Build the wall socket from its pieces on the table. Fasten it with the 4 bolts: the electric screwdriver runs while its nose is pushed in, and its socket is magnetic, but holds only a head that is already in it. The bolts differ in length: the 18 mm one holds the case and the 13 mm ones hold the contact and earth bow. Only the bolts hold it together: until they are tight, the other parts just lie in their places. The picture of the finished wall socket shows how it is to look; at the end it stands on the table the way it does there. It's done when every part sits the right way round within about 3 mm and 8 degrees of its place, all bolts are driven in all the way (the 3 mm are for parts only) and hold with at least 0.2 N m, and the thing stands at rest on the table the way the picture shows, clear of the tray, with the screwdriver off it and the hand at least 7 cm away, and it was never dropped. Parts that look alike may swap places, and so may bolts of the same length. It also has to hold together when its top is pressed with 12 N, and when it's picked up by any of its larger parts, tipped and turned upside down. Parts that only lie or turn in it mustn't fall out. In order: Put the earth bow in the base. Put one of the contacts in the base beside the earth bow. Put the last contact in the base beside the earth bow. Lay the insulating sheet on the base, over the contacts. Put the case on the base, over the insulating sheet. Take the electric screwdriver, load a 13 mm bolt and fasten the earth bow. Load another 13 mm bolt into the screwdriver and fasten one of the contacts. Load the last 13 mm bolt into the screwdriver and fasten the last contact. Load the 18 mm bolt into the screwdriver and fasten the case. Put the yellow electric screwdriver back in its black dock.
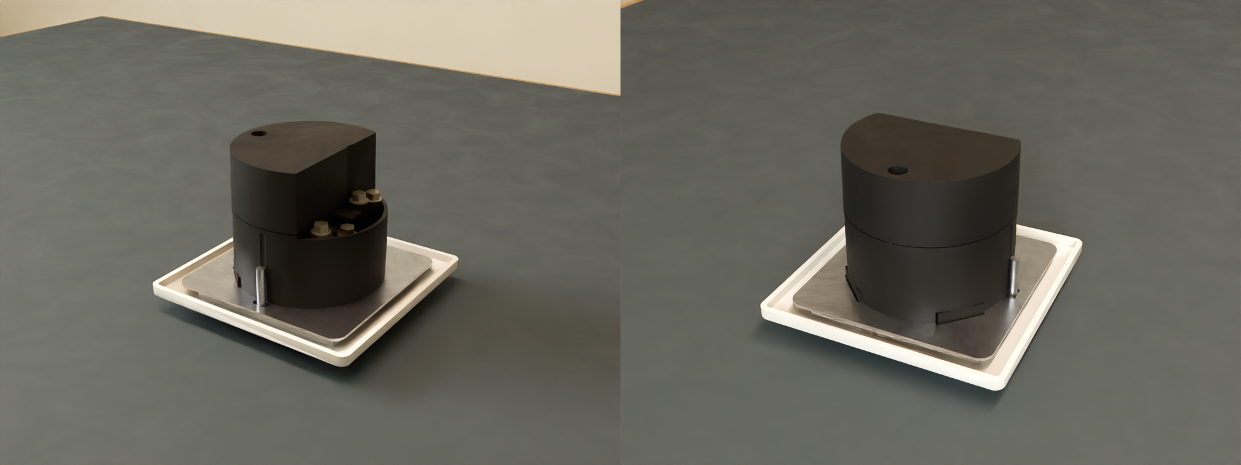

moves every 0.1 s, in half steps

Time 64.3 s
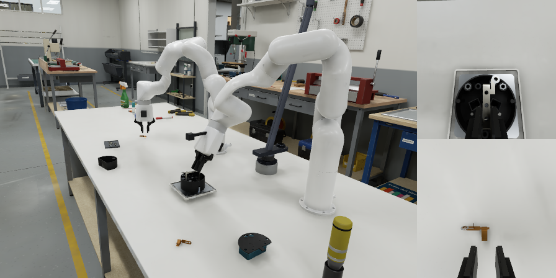C518 R410622667500600500599500513022e481502617 L494610504457585471446502584009e591495484

hold
hold
hold
hold
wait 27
L500502500
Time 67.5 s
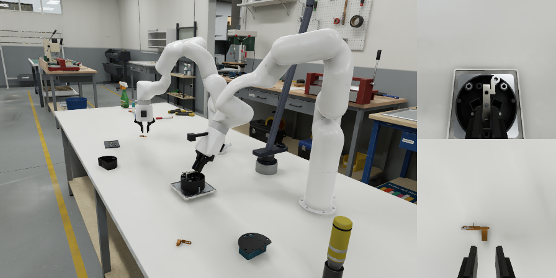C518 R410622667500600500599500513022e481502617 L495610504455585473446499584009e592494483

hold
L500504500
L500504500
L500506500
L500506500
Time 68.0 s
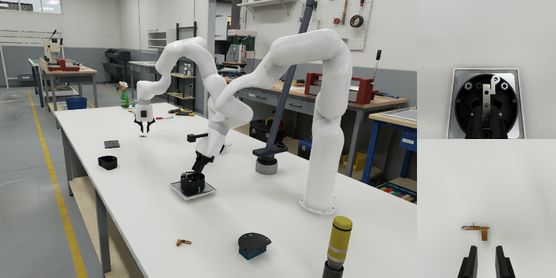C518 R410622667500600500599500513022e481502617 L495612504455585473446499584009e591495483

L500506500
L500506500
hold
hold
L500502500
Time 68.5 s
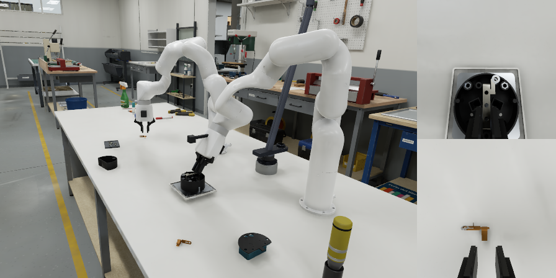C518 R410622667500600500599500513022e481502617 L495612504455585473446499584009e591495483

hold
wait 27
L500500500
L500496500502500499500
L501492498503500497500
hold
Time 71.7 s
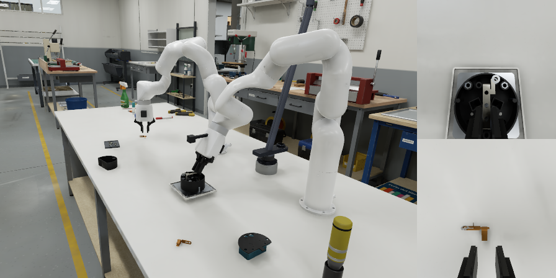C518 R410622667500600500599500513022e481502617 L495612504456586474446499584009e591495483

hold
L500504500
L500506500
L500506500
L500504500
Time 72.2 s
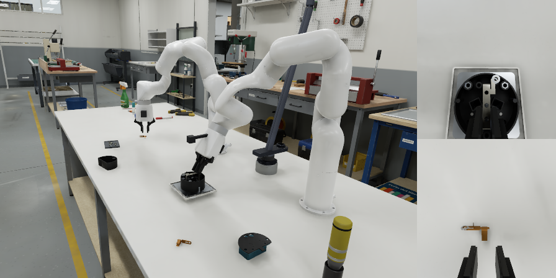C518 R410622667500600500599500513022e481502617 L495612504457586474446499584009e591495483

hold
hold
hold
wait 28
L500504500
L500508500
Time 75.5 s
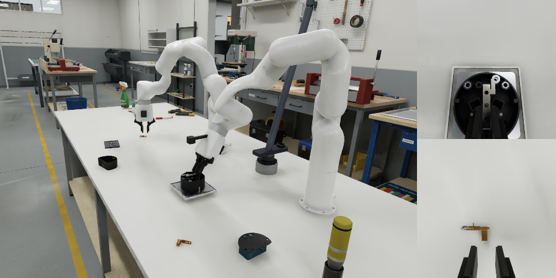C518 R410622667500600500599500513022e481502617 L495613504457586474446499584009e590495483

L499510502
L499510502
L499508502
L500506500501500498500
L500504500
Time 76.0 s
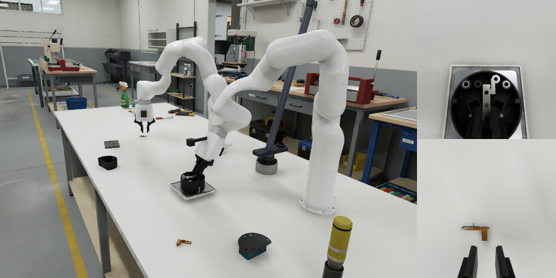C518 R410622667500600500599500513022e481502617 L495615504457587474446499584009e588495484

hold
hold
hold
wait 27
L502502501499500502500
L502504501499498502500
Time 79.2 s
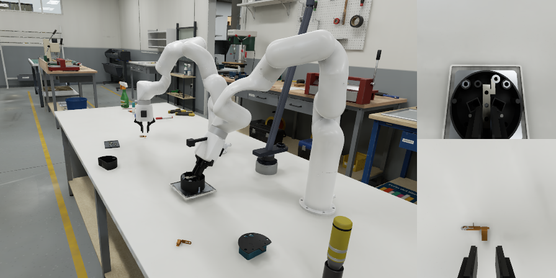C518 R410622667500600500599500513022e481502617 L495616504457586474446499584009e588495484

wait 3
L500502500
hold
L500502500
L500502500
hold
hold
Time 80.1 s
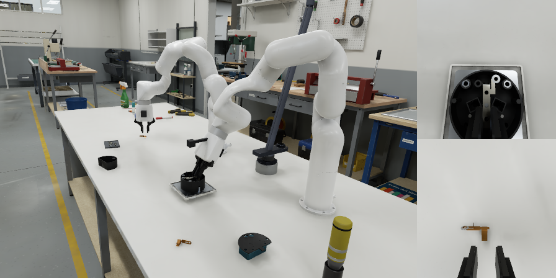C518 R410622667500600500599500513022e481502617 L495616504457586473446499584009e587496484

hold
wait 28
L500500500
L500500500503502497500
hold
hold
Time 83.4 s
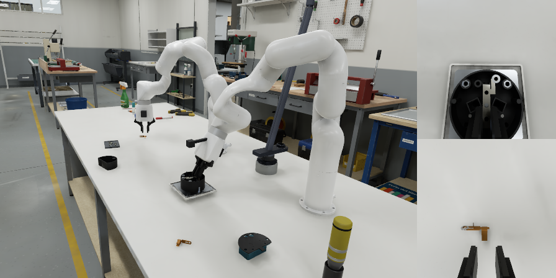C518 R410622667500600500599500513022e481502617 L495616504458587474446499584009e587496484

L500500500
hold
hold
L500502500
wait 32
L498500499501500498500
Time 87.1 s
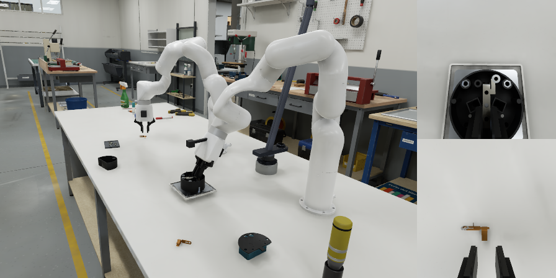C518 R410622667500600500599500513022e481502617 L495616504457587475446498584009e587496484

L498498499503500497500
L498500499
hold
hold
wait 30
L500502500
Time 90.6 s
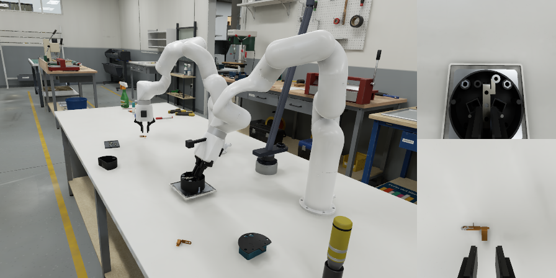C518 R410622667500600500599500513022e481502617 L494616504459588476446498584009e587496484

L500502500498500499500
hold
hold
hold
hold
hold
L500500500
hold
hold
L500500500
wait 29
L500502500
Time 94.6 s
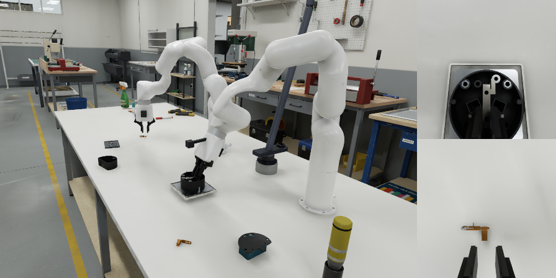C518 R410622667500600500599500513022e481502617 L495616504459588475446499584009e587496484

L500504500
L500506500
hold
L500506500
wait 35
R498502499 L500506500500500500515
R498508499 L500506500500500500506
R496516501
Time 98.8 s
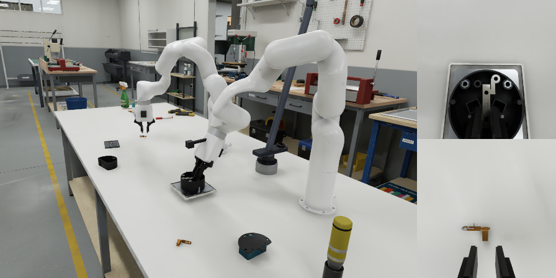C518 R410623667500600500599500513022e481502617 L494617504459588475446499584012e586496484

R498526501
R498530501 L501502498
R502532501 L501498498
R501526502 L501488498
R502516501 L500472500
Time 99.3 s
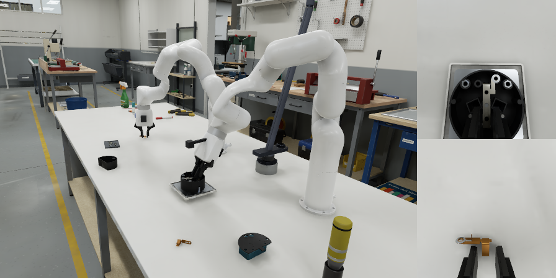C518 R409630667500600500599500513022e475505617 L495616504459588475446499584015e587496484

R500506500 L499458504
R500502500 L499454502
R501502498500500500478 L502460499
L502468501
R500500500 L502482501
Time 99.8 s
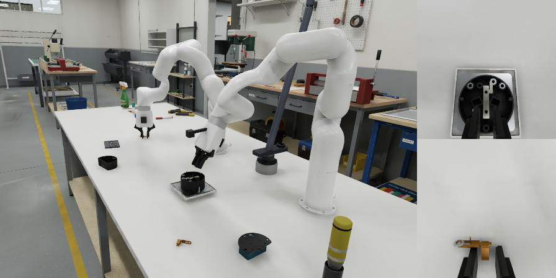C518 R409631667500600500599500513021e475506617 L495606504459588475446499584015e596494482

hold
hold
hold
hold
hold
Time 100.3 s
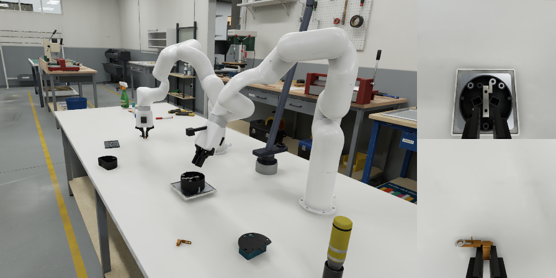C518 R409631667500600500599500513008e475506617 L495605504459588475446499584015e597494482

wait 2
R500494500
R500484500
R502470501
R504458501
R502454501
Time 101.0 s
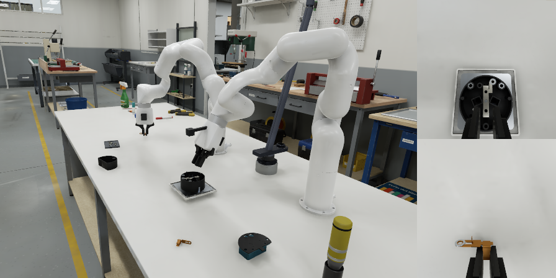C518 R410627667500600500599500513008e479503618 L495605504459588475446499584015e596494482

R498464499
R499478498
hold
hold
hold
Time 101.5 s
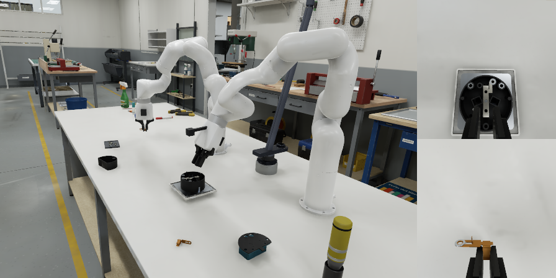C518 R410620667500600500599500513008e483501618 L495605504459588475446499584015e596494482

hold
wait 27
R502496494500502500500
R503494484502504499500
R508492467504510495500
R517494449503514490500
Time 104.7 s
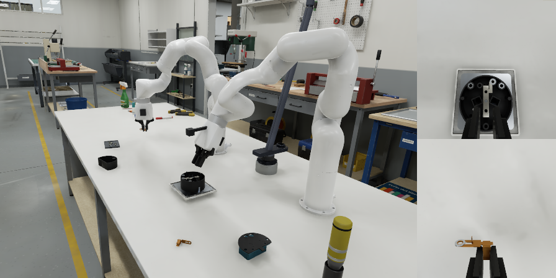C518 R411619662503600501600497507008e485500617 L495605504459588475446499584015e596494482

R526488433505520489500
R534482420506524487500
R538478409508528486500
R541478404509530484500
R541480404510528482500
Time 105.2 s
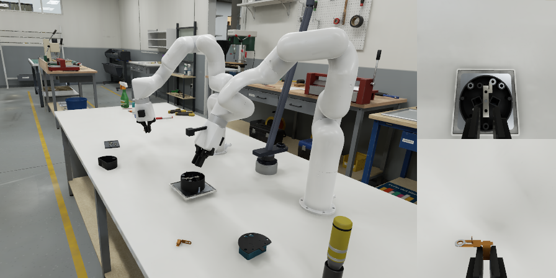C518 R420614639515599506598486483008e497496617 L495605504459588475446499584015e596494482

R538480407510528482500
R537478403511528483500
R539476405511528484500
R540476401513530485500
R539478403515530486500
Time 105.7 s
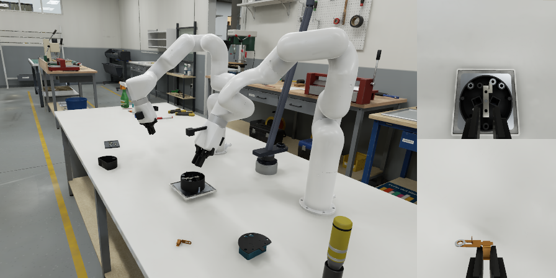C518 R431608614531595511586477455008e503494617 L495605504459588475446499584015e596494482

R541478404515528486500
R540474408515526486500
R538476407515526486500
R537482403517528486500
R536484406517526484500 L497496503
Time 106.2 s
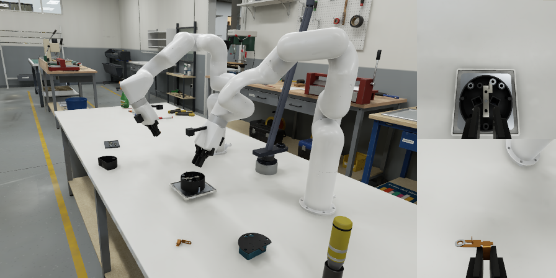C518 R441603589545588515569477432008e502495611 L495605504459588475446499584015e596494482

R538480407517526484500 L494490507502502501500
R540476408519526487500 L490480518501506502500
R543478406520526487500 L485468529501510504494
R543480404520524487500e488514448 L478458546502514507500
R546480403522524488500 L472452552502516509500
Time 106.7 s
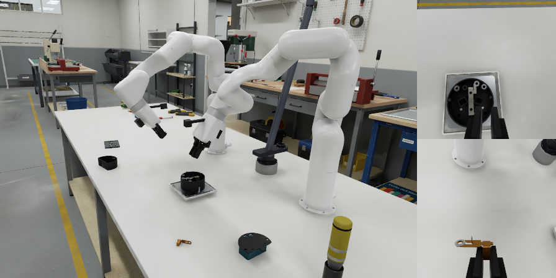C518 R452597564558579519549484414008e498498600 L491597512454586480453496588008e598494482

R546478401522524488500 L467444561501520511500
R543478406522522488500 L467436561501520511500
R540480410522522488500 L470438560501520511500
R538480407524520488500 L470442560501518511500
R532484422522518490500 L472454552502516509500
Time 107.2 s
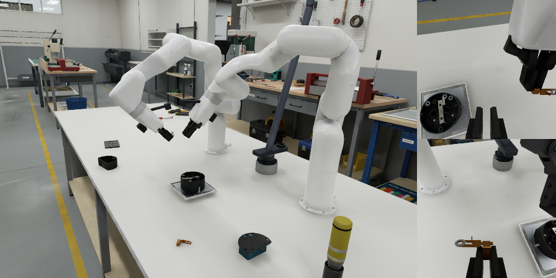C518 R463591539569569523530501405008e494504586 L482582528443582490470491595009e598494483

R526486435517514493500 L476462545502512507500
R516492453512512495500 L484472533500510506500
R510496467507508496500 L491482522
R506500481 L495490509499502502500
hold
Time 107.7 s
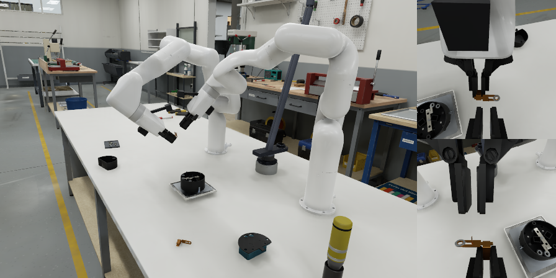C518 R467589529573564523524508403008e491509579 L479576534440580493476490597009e597494484

R498500499
hold
hold
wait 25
L498502501
L491506502
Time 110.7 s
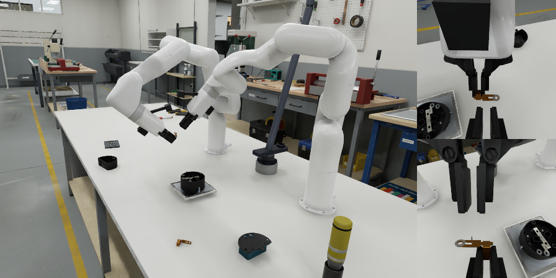C518 R467589529573564523524508403008e491509580 L479576534440579493476490597009e597494484

L485516500
L482524499
L479528500
L481526501499502502500
L485518500
